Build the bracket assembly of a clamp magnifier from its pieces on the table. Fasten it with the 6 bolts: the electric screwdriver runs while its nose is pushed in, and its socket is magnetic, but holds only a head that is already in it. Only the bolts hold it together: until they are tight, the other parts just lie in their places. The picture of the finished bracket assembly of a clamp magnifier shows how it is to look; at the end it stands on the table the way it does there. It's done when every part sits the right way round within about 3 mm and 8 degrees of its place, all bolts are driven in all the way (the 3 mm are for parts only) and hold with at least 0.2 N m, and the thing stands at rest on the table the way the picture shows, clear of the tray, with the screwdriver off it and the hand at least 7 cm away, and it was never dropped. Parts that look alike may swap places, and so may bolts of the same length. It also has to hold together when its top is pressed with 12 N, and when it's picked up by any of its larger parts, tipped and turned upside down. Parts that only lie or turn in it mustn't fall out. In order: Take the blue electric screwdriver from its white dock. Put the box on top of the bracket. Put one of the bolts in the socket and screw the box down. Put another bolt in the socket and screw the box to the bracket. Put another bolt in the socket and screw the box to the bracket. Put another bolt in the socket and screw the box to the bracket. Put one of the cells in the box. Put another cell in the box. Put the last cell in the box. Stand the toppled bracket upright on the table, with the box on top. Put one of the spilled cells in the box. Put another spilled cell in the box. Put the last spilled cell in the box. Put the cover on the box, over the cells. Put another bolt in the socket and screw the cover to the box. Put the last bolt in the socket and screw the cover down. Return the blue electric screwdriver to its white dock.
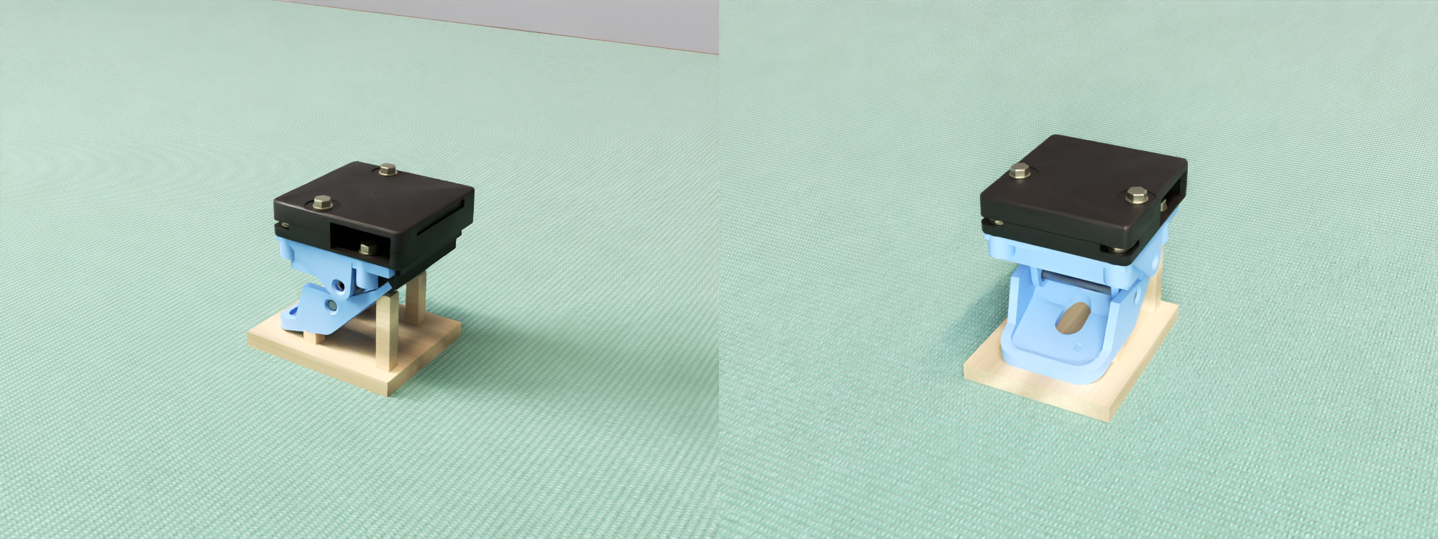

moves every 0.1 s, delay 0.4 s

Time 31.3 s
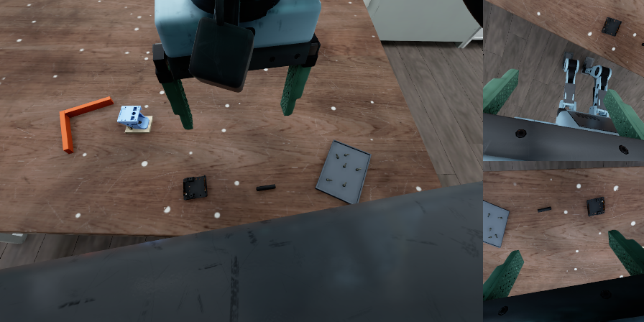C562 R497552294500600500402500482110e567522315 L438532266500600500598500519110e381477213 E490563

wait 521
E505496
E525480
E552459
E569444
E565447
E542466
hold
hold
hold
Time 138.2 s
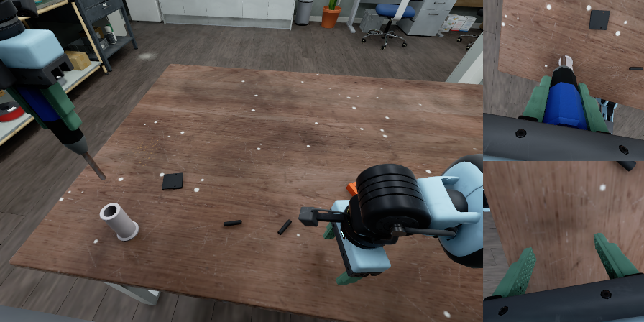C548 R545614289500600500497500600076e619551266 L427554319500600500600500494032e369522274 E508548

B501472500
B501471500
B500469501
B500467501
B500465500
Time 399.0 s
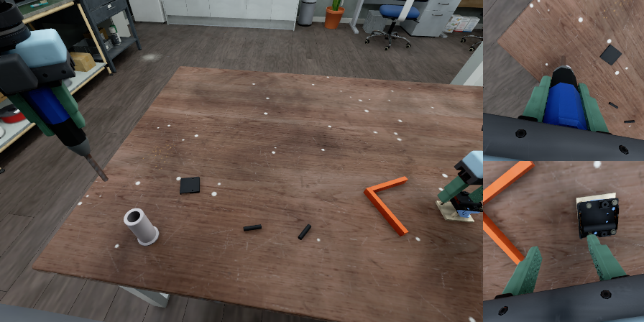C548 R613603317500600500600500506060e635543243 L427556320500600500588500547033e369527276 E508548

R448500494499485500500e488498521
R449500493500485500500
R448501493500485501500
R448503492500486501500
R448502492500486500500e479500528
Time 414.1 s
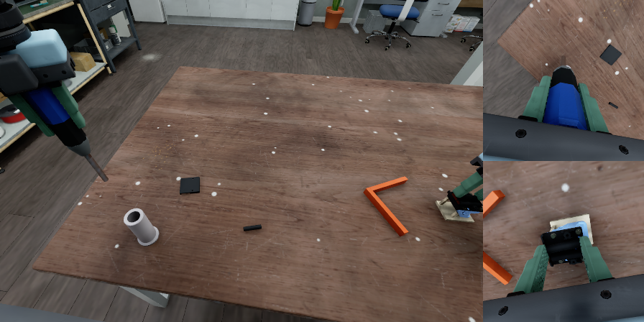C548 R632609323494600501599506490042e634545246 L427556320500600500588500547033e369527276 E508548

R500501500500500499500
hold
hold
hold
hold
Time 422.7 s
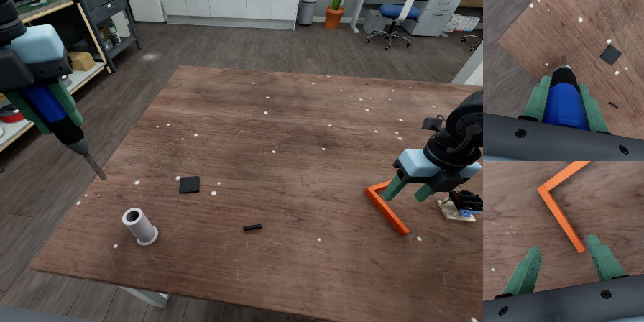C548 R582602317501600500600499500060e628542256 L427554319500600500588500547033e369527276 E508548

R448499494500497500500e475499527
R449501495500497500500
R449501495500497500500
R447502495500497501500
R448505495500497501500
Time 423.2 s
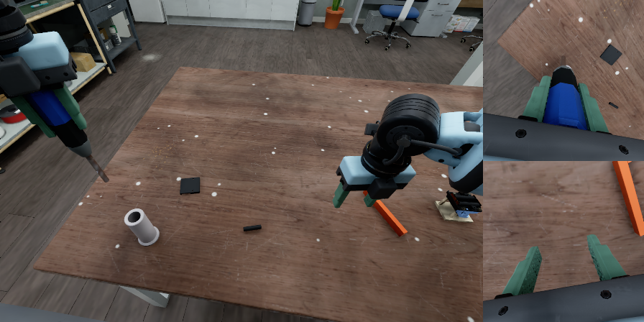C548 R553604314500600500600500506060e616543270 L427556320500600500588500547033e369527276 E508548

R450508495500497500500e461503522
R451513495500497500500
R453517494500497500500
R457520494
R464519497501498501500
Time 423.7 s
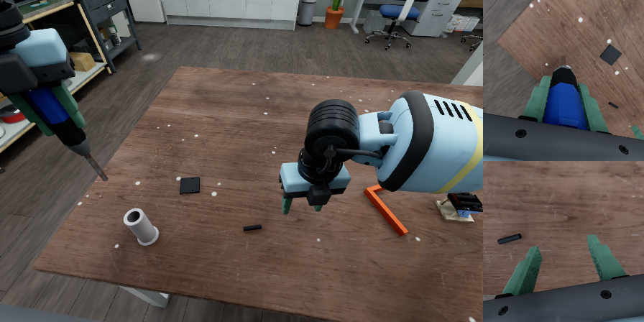C548 R525606311501600500599499511060e597545284 L427556320500600500588500548033e369527276 E508548

R479516498
R492511498
R498506499
hold
hold
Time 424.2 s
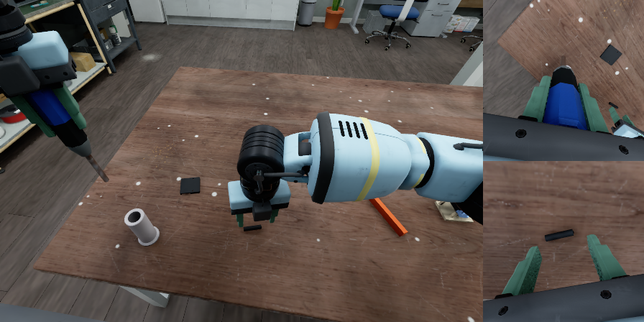C548 R505616309500600500599500515060e579552290 L427556320500600500588500547033e369527276 E508548

hold
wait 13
R501502501
R502506502499499500500
R503510502
R502513502
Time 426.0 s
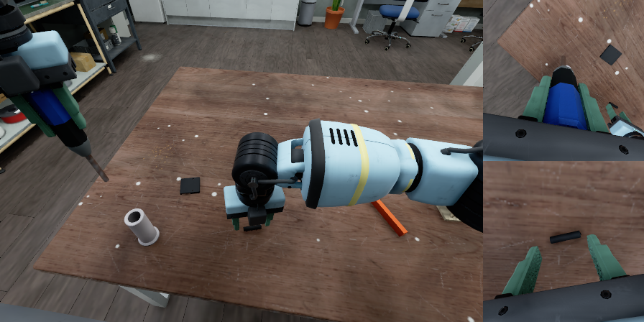C548 R504617308500600500599500515060e578553290 L427556320500600500588500547033e369527276 E508548

R501511501
R501507500
hold
hold
R500500499500500500460
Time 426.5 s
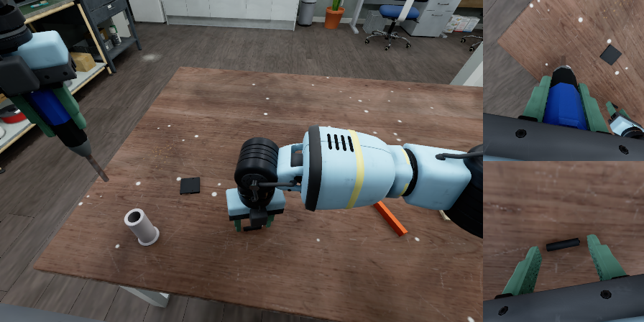C548 R505622309500600499599500516060e578555289 L427556320500600500588500547033e369527276 E508548

R500500499500500500460
R500500500500500500460
R500500500500500500490
R500500500500500500490
R500500500500500500490
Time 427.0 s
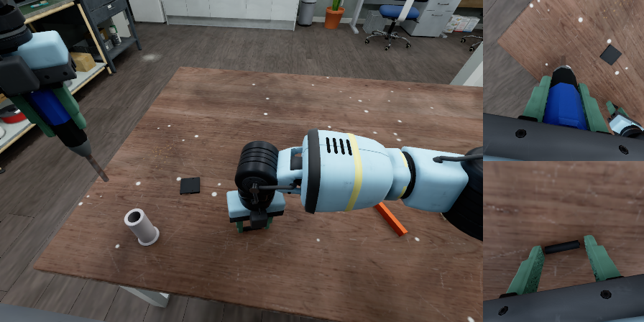C548 R505623309500600500599500516042e579556289 L427556320500600500588500547033e369527276 E508548

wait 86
R500499500
R500494500
R502487500
R510478501
R520472502500501500500
R532469502500502500500e530479493
R542470503500503499500
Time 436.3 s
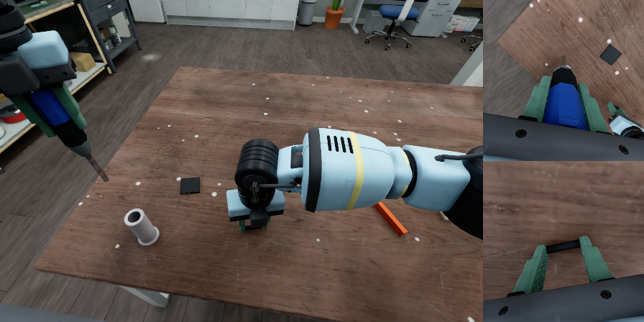C548 R505620309500600500599500516042e579554289 L427556320500600500588500547033e369527276 E508548

R547474504500503500500
R549480504499503500500
R551489504499503500500
R552495504500503500500
R553498503500503499500
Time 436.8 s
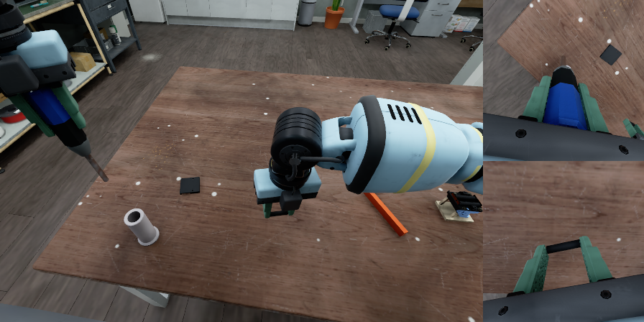C548 R523605311500600500599500513042e596545284 L427556320500600500588500547033e369527276 E508548

R553499503500503499500e532495473
R552499503500503500500
R552500504500503500500
R554499504500503500500
R554500504500503499500
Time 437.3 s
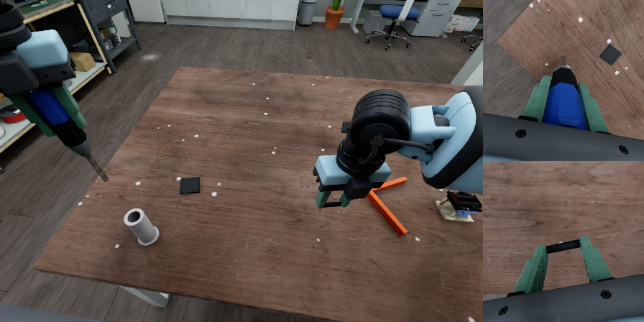C548 R552601313500600500600500507042e616542270 L427556320500600500588500547033e369527276 E508548

R554500504500504499500
R554501504500504500500e515497476
R553501504500503500500
R552500505500503499500
R552499504500503498500
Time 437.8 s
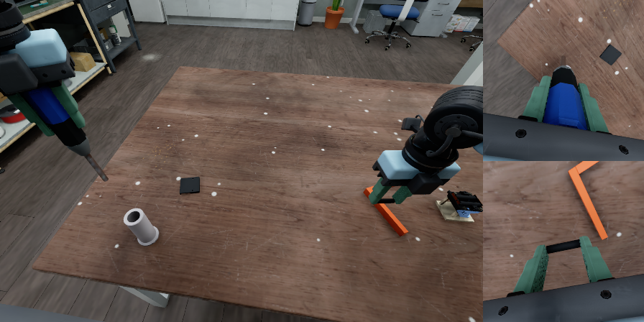C548 R581601315500600500600500501042e629542255 L427556320500600500588500547033e369527276 E508548

R552496503500503496500
R554495502500503493500
R553496502500503491500
R548501503499503491500
R537507502499502492500
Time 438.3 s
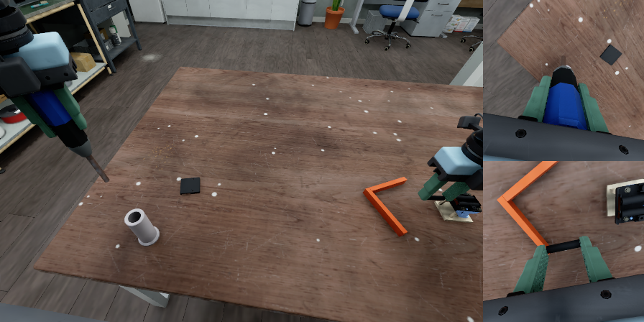C548 R613601318504600499600496494042e634542246 L427557320500600500588500547033e369528276 E508548

R519512502
R505511501
R499506500
R499502500
hold
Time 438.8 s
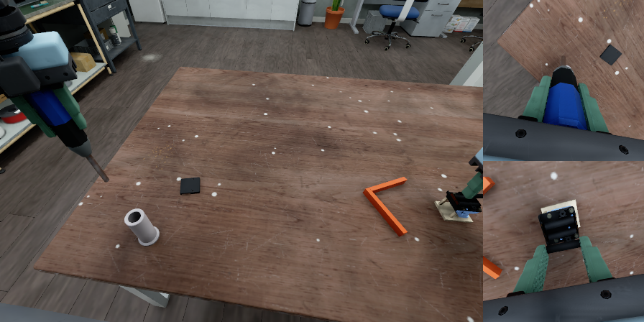C548 R632603319515599498598484491042e635543244 L427556320500600500588500547033e369527276 E508548

hold
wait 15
R500501501500500501500
R500503502501500503500
R500504503501500505500
R501504504501501505500
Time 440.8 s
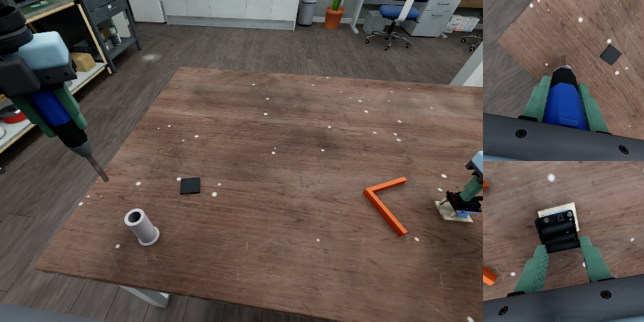C548 R632604319516599498598484491042e635543245 L427556320500600500588500547033e369528276 E508548

R500504505501501505500e499498503
R500504504501500505500
R500503504501500506500
R500503503501500505500
R500504502500500503500
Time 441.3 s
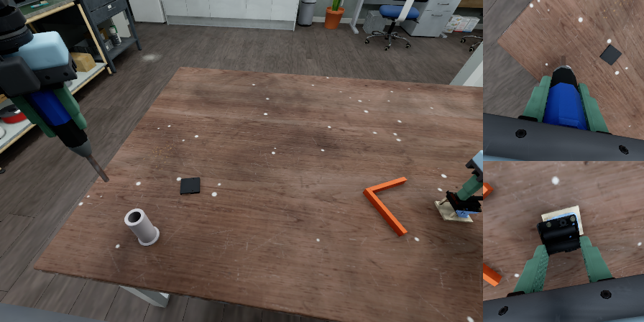C548 R632606321508600499599492490042e635544245 L427556320500600500588500547033e369527276 E508548

R500503501
R500502500
R500502499
R500502498
R500502498
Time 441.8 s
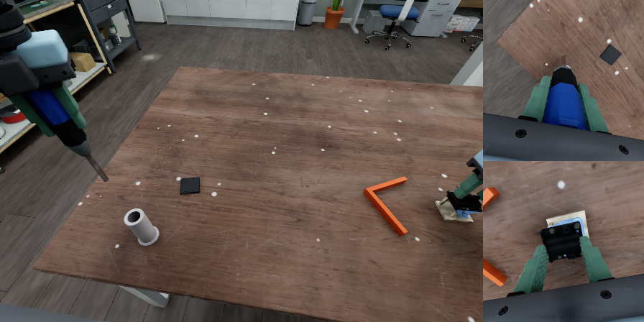C548 R632608322501600500599499490042e634544246 L427556320500600500588500547033e369527276 E508548

R500501498
R501501497
R501499499500500498500
R501498501500500494500
R500497501500500492500
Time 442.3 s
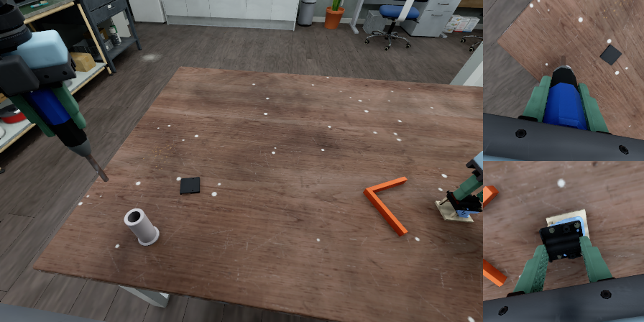C548 R632608322501600500600499490042e635544245 L427556320500600500588500547033e369527276 E508548

R500498501499500493500
R500499500499500494500
R500500500499500494500
R500501500
hold
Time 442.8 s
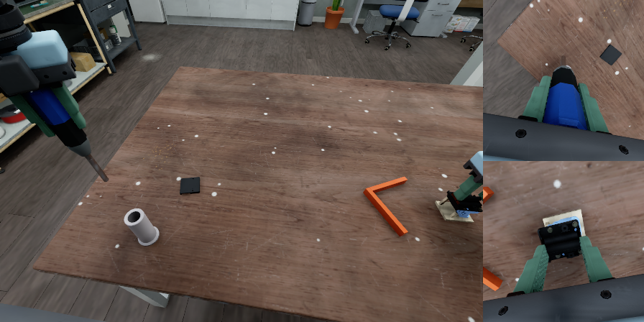C548 R632608322510599499599490490042e634544246 L427556320500600500588500547033e369527276 E508548

R500502500
R499503501
R499503501
R498502501
R499502500500500502500
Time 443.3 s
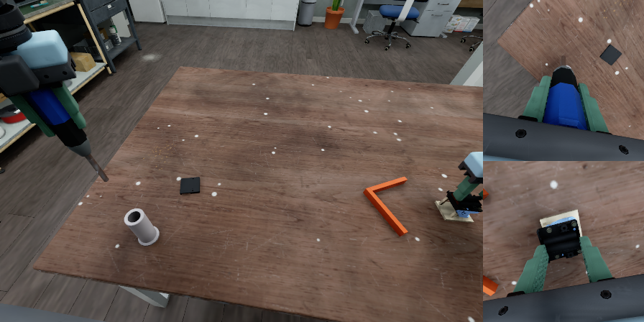C548 R632608322515599498598484490042e634544247 L427556320500600500588500547033e369527276 E508548

R500503500501500505500
R501503500501500506500
R501502501501500506500
R500502501501500506500
R500502501501500506500
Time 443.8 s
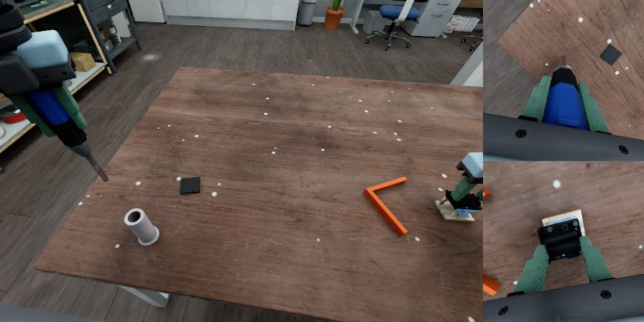C548 R631609322512599499599488490042e634544247 L427556320500600500588500547033e369527276 E508548

R500502500501500505500
R501503500
R501502500500501501500
R500500500500500500500
R500500501500500499500
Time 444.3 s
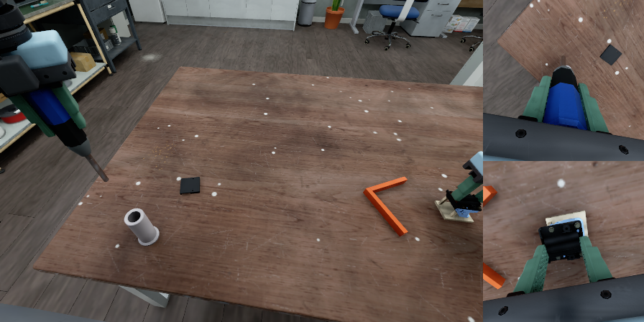C548 R632609322502600500600498490042e634545246 L427556320500600500588500547033e369527276 E508548

hold
hold
hold
hold
hold
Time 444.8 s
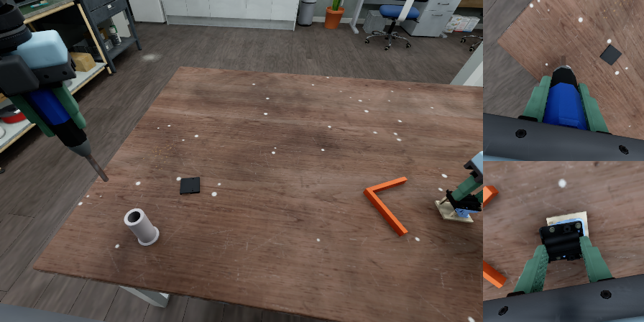C548 R631609322501600500600499490042e634545246 L427556320500600500588500547033e369527276 E508548

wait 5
R500500500
R501498500500500499500
R501495499
R500492499500500498500
R500491497499500494500
R501492495499500490500
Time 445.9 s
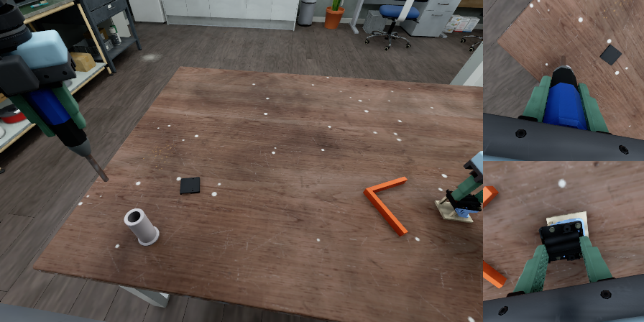C548 R631609322502600500600498490042e634545246 L427556320500600500588500547033e369527276 E508548

R501494495499500491500
R501496497499500494500
R501498499
hold
hold
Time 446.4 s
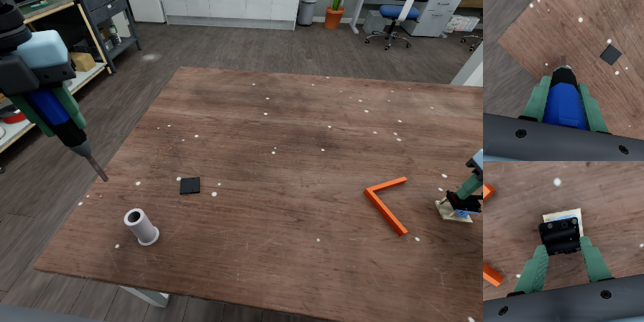C548 R632605320512599499599488490042e635543245 L427556320500600500588500547033e369527276 E508548

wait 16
R499501500500501501500
R499502501501501503500
R499503503501502505500
R499504503501502506500
R499505503501502507500
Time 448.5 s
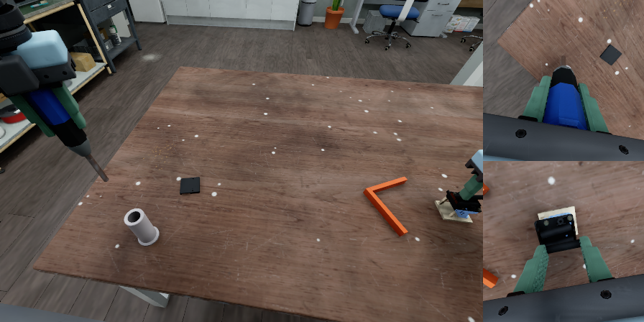C548 R632604320516599498598484490042e635543245 L427556320500600500588500547033e369527276 E508548

R500505503501503507500
R500504503501502505500
R499504502501501503500
R499503501500501502500
R500503500
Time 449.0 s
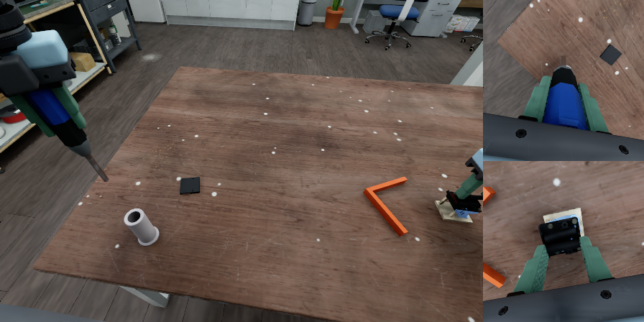C548 R632606321505600499599495486042e635544245 L427556320500600500588500547033e369527276 E508548

R500502499
R501502497
R501501497
R501501497
R500500498500500498500
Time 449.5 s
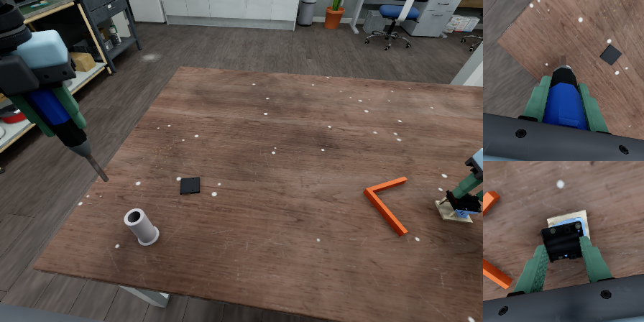C548 R631608322500600500599500484042e634545246 L427556320500600500588500547033e369527276 E508548

R500499500500500496500
R500498501499500494500
R500498501498500493500
R500498500498500493500
R500498500499500493500
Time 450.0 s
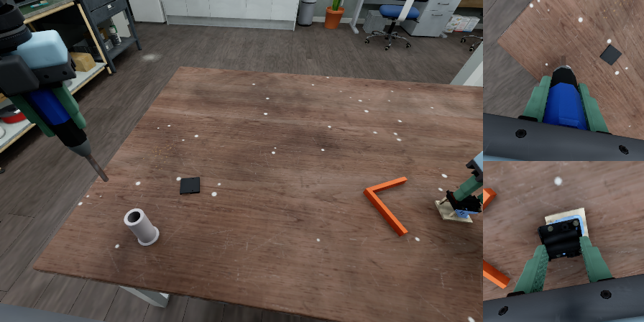C548 R631608321503600500599497484042e635545245 L427556320500600500588500547033e369527276 E508548

R500499500500500495500
R500501500
R500502500
R500503500
hold
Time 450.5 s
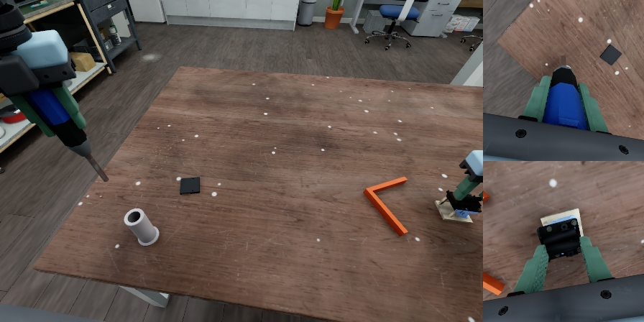C548 R631607321515599498598485484042e634544247 L427556320500600500588500547033e369527276 E508548

R499500501
R498500501500500502500
R499501501501500504500
R501502501501500506500
R501502500501500506500
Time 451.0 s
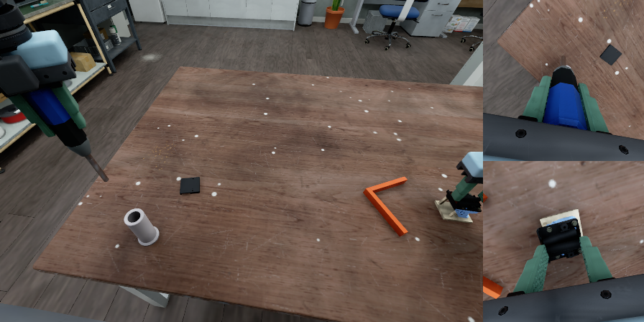C548 R631608321516599498597484484042e634544247 L427556320500600500588500547033e369527276 E508548

R500502500501500506500
R500503500501500506500
R500502500501500505500
R500502500
R500502500500500501500
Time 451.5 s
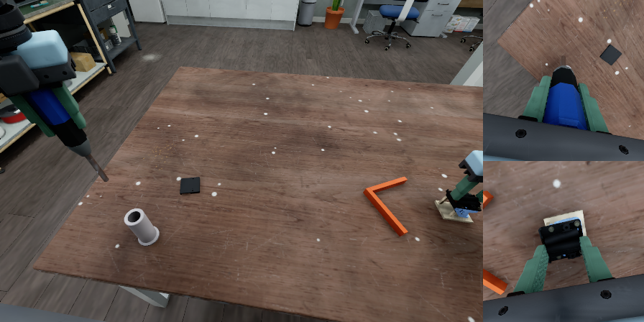C548 R631609322507600499599493484042e634545246 L427556320500600500588500547033e369527276 E508548

hold
hold
hold
hold
hold
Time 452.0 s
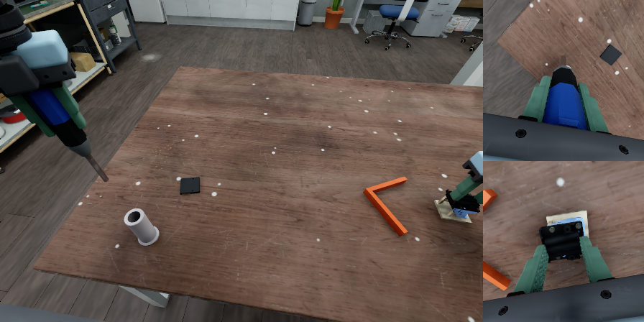C548 R631610322500600500599499484042e634546246 L427556320500600500588500547033e369527276 E508548

hold
hold
hold
hold
hold
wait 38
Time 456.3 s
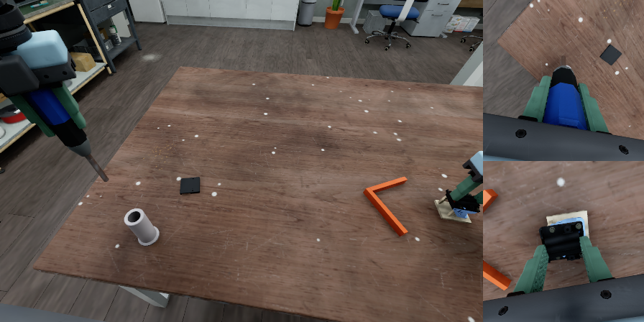C548 R631610322500600500599500484042e634546246 L427556320500600500588500547033e369527276 E508548

hold
hold
hold
R501501500500500500515
R501501500500500500506
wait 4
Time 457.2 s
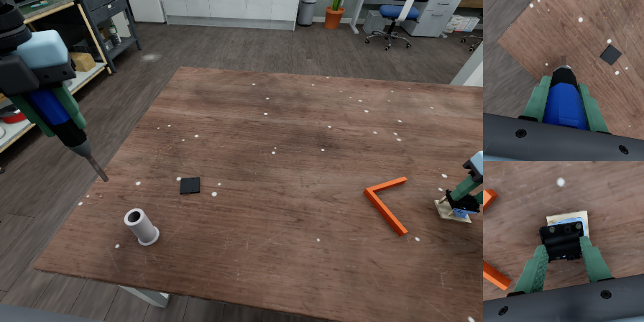C548 R631610322500600500599500484050e634546246 L427556320500600500588500547033e369527276 E508548

hold
R500499500
R500496500
R500494499
R500493499
R500495500
R500498500
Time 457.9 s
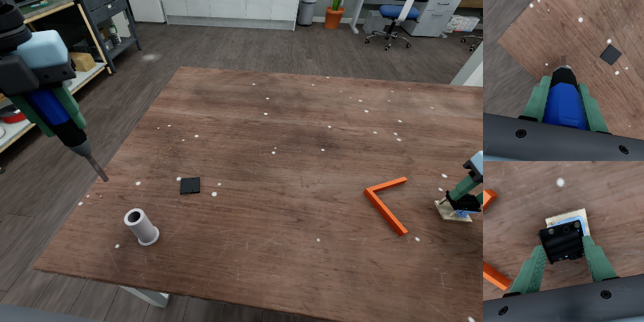C548 R631609322500600500599500484048e634546246 L427556320500600500588500547033e369527276 E508548

hold
R500500500500500500473
hold
hold
hold
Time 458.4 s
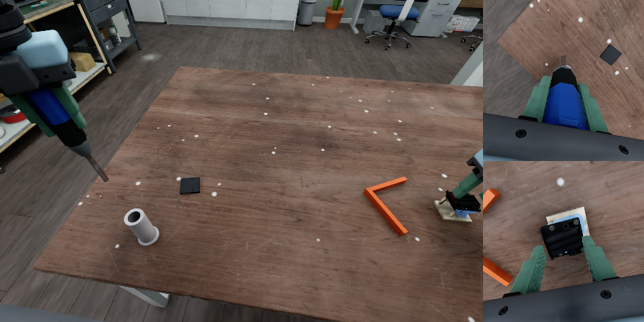C548 R631607322500600500599500484048e635545245 L427556320500600500588500547033e369527276 E508548

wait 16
R500501500
R500503500
R500505500
R501506500
R501506500
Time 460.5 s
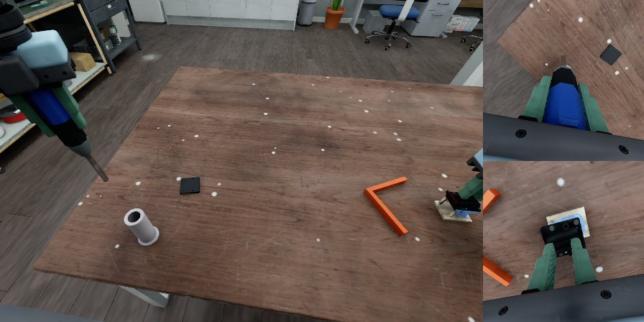C548 R631607322500600500599500484021e635545245 L427556320500600500588500547033e369527276 E508548

R500504500
hold
R500501500
hold
hold
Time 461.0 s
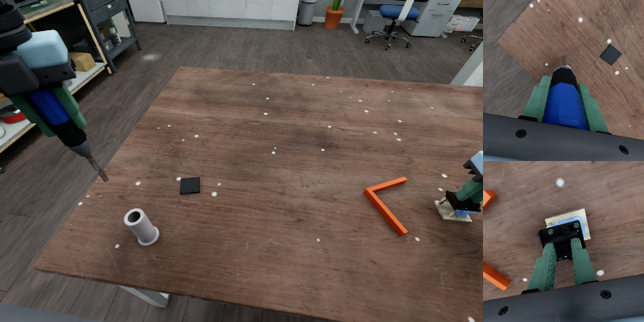C548 R631610322500600500599500484021e634546246 L427556320500600500588500547033e369527276 E508548

R500501500500500500491
hold
hold
hold
hold
hold
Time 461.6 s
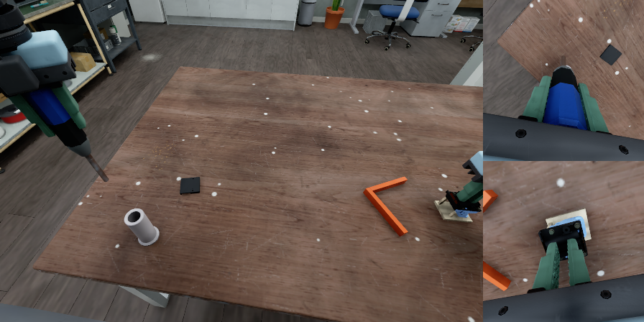C548 R631610322500600500599500484012e634546246 L427556320500600500588500547033e369527276 E508548

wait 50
R500499500
R500495500500500500540
R500489500500500500540
R501484500500500500540
R501485500500500500540
R500489500500500500533e500493500
hold
R500498501
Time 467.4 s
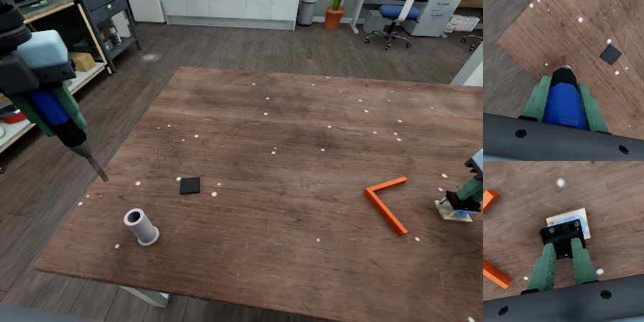C548 R631607322500600500599500484036e635545245 L427556320500600500588500547033e369527276 E508548

hold
hold
hold
hold
hold
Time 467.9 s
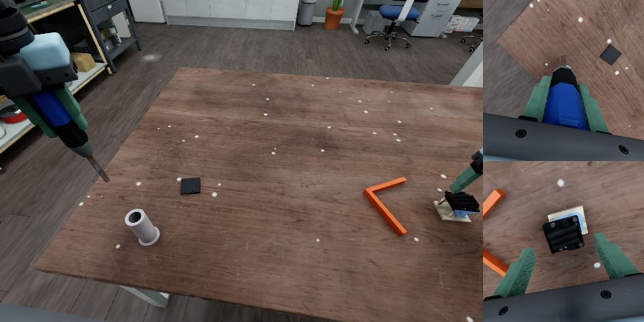C548 R631603322500600500599500484076e634544246 L427557320500600500588500547033e369528276 E508548

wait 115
R500501500
R500503501500499500460
R500505503500497500460
R500507504500496500460
R500508505500496500460
R500507505500495500465
R500505503
R500503502500498500500
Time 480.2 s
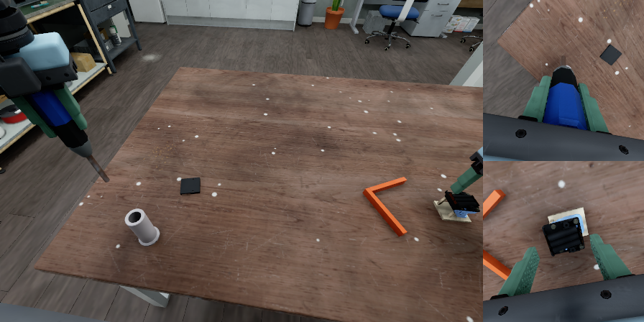C548 R631605323500600500599500487052e634544247 L427557320500600500588500547033e369528276 E508548

R500502501
hold
hold
hold
R500501500
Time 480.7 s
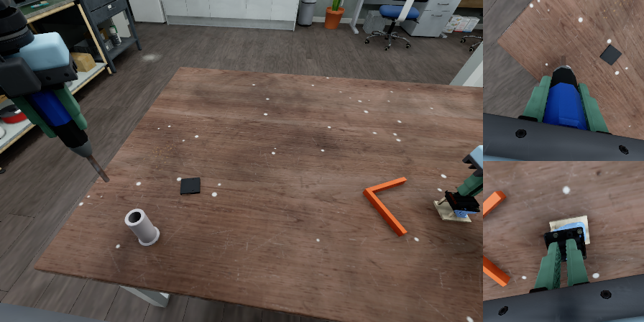C548 R631608325500600500600500494010e633545249 L427557320500600500588500547033e369528276 E508548

R499502500
R499504500
R500506500
R500505500
R500504500
R500503500
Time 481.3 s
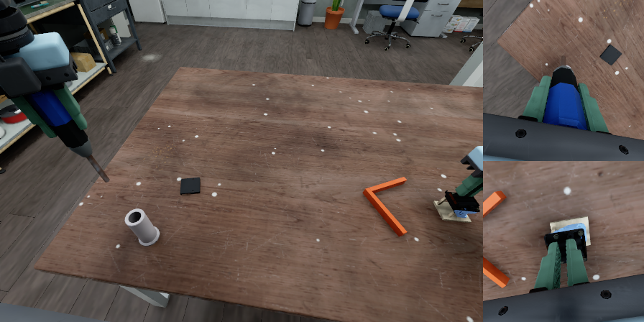C548 R631609325500600500600500493010e633546249 L427557320500600500588500547033e369528276 E508548

hold
R500503500
R501503500
hold
hold
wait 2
